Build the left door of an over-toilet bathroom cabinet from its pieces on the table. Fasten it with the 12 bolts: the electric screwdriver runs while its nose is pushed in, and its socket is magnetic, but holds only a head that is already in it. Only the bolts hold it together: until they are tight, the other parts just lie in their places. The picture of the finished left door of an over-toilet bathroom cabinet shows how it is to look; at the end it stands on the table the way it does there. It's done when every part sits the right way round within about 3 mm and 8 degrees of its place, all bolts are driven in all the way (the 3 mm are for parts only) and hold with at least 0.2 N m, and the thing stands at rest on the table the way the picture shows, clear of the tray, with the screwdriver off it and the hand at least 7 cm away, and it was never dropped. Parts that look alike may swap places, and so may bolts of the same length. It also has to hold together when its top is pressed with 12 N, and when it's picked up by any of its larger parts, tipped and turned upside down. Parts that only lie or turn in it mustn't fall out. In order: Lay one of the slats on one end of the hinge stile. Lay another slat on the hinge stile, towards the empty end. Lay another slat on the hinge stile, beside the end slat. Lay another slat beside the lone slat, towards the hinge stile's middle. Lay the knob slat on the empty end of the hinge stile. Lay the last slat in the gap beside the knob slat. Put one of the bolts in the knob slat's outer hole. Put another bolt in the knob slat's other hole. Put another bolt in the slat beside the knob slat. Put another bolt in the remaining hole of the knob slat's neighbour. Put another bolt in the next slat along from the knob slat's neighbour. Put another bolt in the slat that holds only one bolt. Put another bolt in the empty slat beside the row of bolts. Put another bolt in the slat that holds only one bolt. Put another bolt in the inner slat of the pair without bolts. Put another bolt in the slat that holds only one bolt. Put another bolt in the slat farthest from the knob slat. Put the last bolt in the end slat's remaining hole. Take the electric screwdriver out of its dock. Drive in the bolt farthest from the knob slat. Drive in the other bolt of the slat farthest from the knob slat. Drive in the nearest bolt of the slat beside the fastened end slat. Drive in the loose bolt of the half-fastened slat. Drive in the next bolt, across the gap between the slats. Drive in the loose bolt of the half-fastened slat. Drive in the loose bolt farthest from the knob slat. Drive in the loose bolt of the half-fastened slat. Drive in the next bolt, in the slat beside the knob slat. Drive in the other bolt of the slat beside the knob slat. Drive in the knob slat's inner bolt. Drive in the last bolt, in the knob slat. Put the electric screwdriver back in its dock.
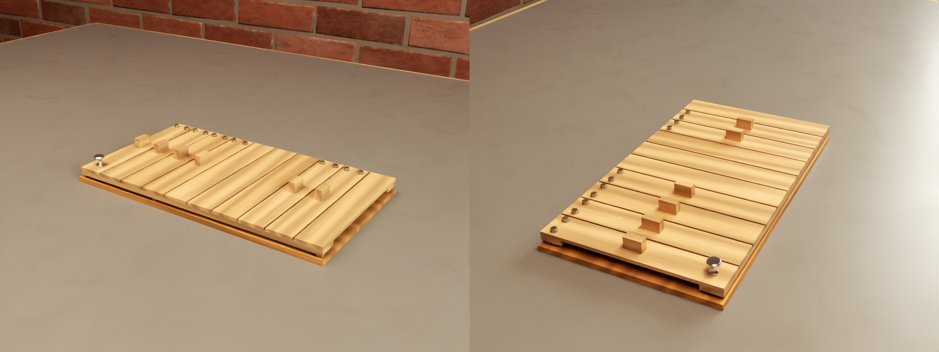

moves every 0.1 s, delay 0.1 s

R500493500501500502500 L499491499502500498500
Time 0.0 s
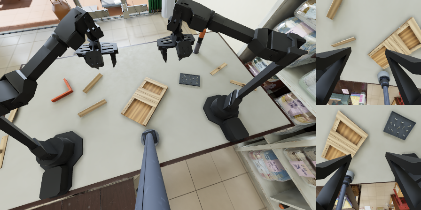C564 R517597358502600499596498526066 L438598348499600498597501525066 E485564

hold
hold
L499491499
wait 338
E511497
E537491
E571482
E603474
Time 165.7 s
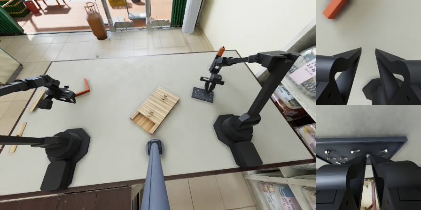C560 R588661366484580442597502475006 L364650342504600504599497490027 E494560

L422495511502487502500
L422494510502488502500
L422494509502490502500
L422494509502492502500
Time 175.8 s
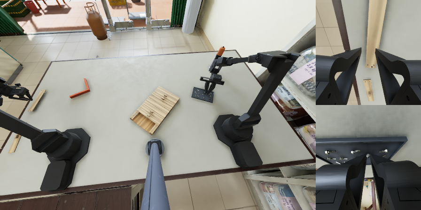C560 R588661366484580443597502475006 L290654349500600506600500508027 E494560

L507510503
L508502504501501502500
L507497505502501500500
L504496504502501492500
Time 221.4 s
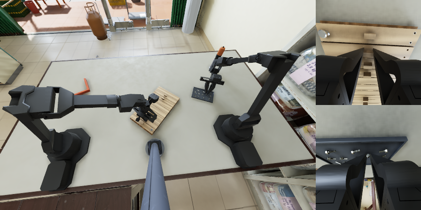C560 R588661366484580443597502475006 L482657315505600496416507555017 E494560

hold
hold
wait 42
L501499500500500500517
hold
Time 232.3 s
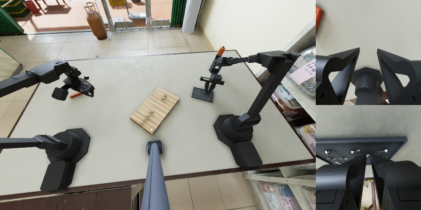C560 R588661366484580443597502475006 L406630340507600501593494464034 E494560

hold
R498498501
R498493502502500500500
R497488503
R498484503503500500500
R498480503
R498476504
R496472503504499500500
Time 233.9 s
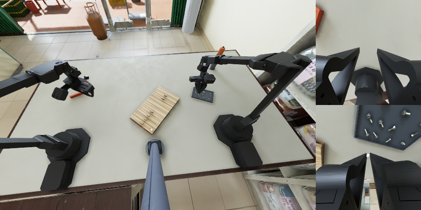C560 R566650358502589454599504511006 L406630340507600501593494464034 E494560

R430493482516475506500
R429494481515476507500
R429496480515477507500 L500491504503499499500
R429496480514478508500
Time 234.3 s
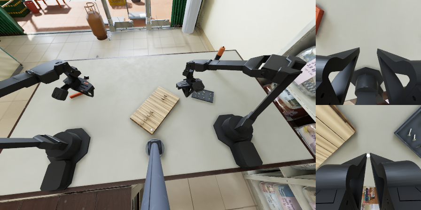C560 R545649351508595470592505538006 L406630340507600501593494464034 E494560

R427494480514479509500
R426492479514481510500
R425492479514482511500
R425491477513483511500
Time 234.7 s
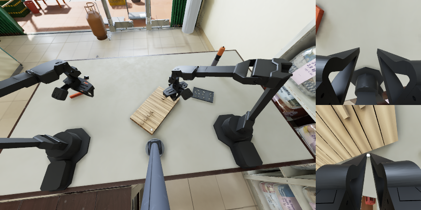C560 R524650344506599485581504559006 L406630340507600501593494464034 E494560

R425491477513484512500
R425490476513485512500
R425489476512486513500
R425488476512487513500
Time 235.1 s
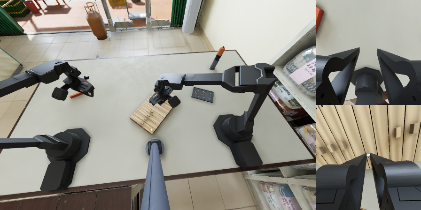C560 R502649336497600498568503573006 L406630340507600501593494464034 E494560

R425488477512488513500
R426487477512489513500
R426488476511489514500
R428489476510490513500
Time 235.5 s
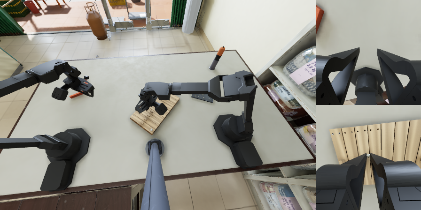C560 R481649329486599509558501582006 L406630340507600501593494464034 E494560

R435494477509491512500
R447498480507493511500
R465501485
R479501491503498506500
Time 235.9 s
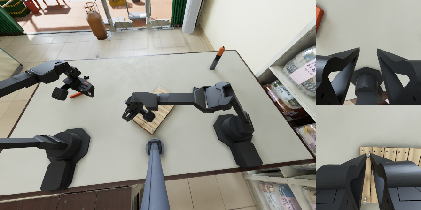C560 R463651322476596515549499587006 L406630340507600501593494464034 E494560

R490501496502499504500
R496500498501500502500
hold
R499497498
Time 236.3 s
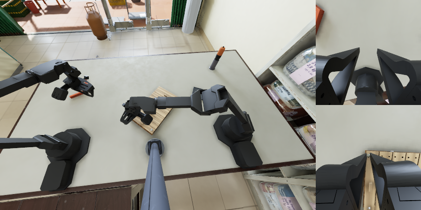C560 R460654321474595516548498588006 L406630340507600501593494464034 E494560

hold
hold
hold
hold
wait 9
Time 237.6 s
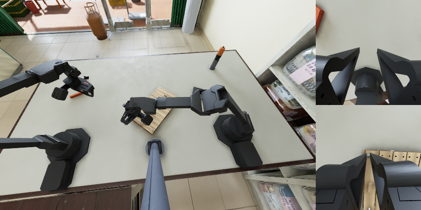C560 R460655321475595516548498588006 L406629340507600501593494464034 E494560

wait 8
R497494500
R497496501
R497498501
R497498501
R497497501
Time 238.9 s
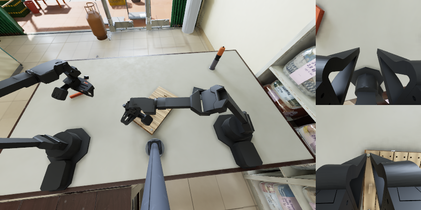C560 R460656321474595516548498588006 L406629341507600501593494464034 E494560

R497497501
hold
R498496502
R498495502
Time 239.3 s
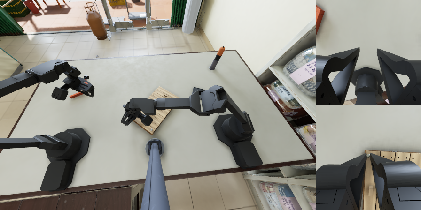C560 R460657321474595516548498588006 L406629341507600501593494464034 E494560

R498495502
R498495502
hold
R498496502501501502500
R498494501501501503500
R497488500503500507500
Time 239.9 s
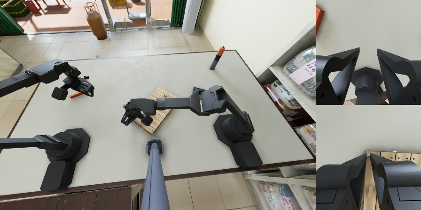C560 R460657321474595517548498588006 L406629341507600501593494464034 E494560

R495480498504500512500
R495479497506500515500
R495479497508500517500
R495479497509499518500
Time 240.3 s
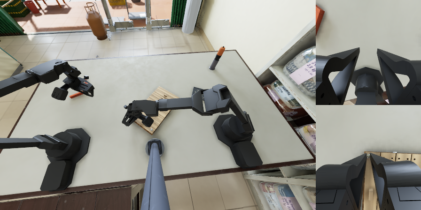C560 R460658321468593520549498587006 L406629341507600501593494464034 E494560

R495480497509498518500
R495480497507498516500
R495479497506498514500
R495479497
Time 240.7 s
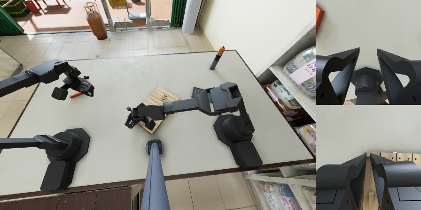C560 R460658321456585528549497587006 L406629341507600501593494464034 E494560

R495479497
R495479497501499506500
hold
hold
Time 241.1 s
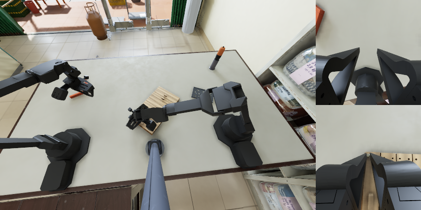C560 R460658321451582530548497587006 L406629341507600501593494464034 E494560

hold
hold
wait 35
R495479497500500504514
R495479497500500504512
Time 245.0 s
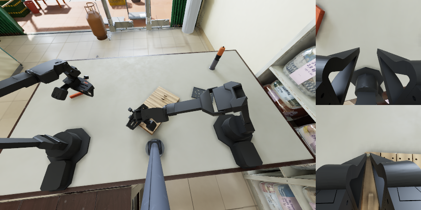C560 R460658321451582530548497588006 L406629341507600501593494465034 E494560

hold
hold
hold
R493475497500499505500
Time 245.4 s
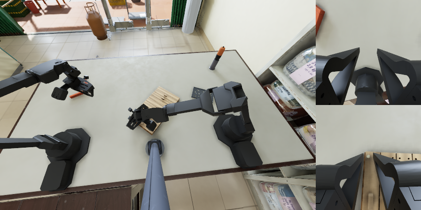C560 R460658321451582530548497588018 L406629341507600501593494465034 E494560

R490470498500499506500
R489465498501499507500
R489461498
R490457498
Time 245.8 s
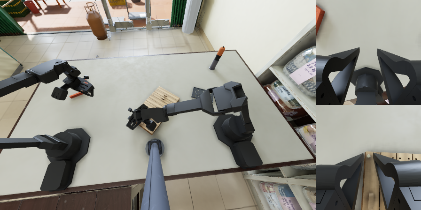C560 R460658321451582530548497588018 L406629341507600501593494465034 E494560

R491453498501499506493
R502456501501498503500
R518463508502498498500
R536471516503498492500
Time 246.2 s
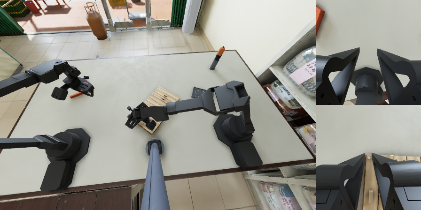C560 R460653321451581530548496588011 L406629341507600501593494465034 E494560

R553480524505498486500
R564483529505498483500
R569484529504498481500
R570484527503497481500
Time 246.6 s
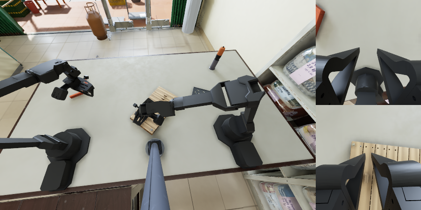C560 R474651325463587532543485589011 L406629341507600501593494465034 E494560

R570485526502498480500
R571486526501498480500
R572487525499499480500
R572488525498499480500
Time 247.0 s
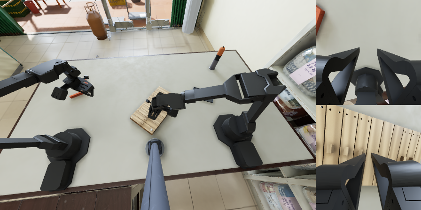C560 R496651333484593534535473590011 L406629341507600501593494465034 E494560

R572489524496500481500
R571489524495501481500
R572489523494503481500
R572490523492504482500
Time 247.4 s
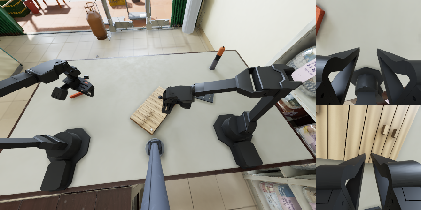C560 R519650340507595530526469592011 L406629341507600501593494465034 E494560

R571491523491505482500
R572492523489507483500
R572492523487509484500
R572493522485511485500
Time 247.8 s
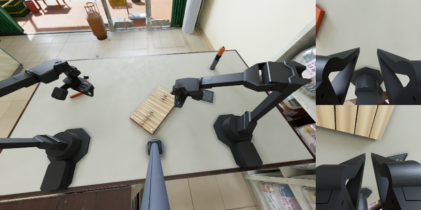C560 R542650347530594519524473593011 L406629341507600501593494465034 E494560

R572496521483512485500
R572498520482514487500
R570499519481516489500
R564503517481516491500
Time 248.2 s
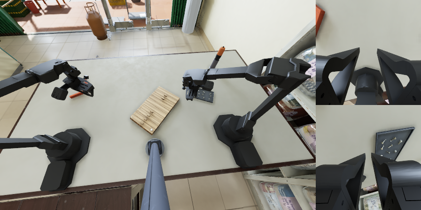C560 R565650354547588498531486594011 L406629341507600501593494465034 E494560

R556507514483515493500
R541511510488512496500
R525513506493508498500
R513512503
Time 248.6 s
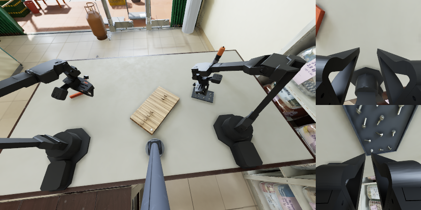C560 R583652359552581474545500589011 L406629341507600501593494465034 E494560

R505509501
R502505501
hold
R501500501
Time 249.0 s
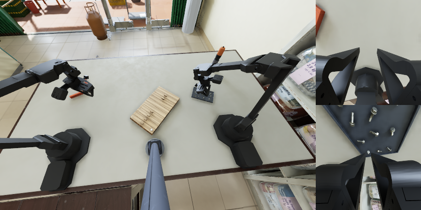C560 R586656359552580470549502587011 L406629341507600501593494465034 E494560

hold
hold
hold
hold
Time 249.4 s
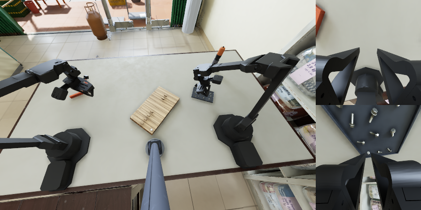C560 R586656359552580470549502587011 L406629341507600501593494465034 E494560

hold
hold
hold
hold
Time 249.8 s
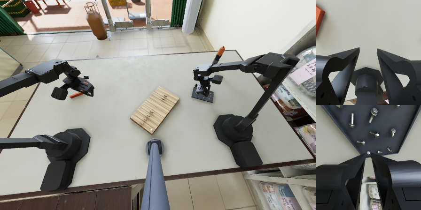C560 R586656359552580470549502587011 L406629341507600501593494465034 E494560

hold
hold
hold
hold
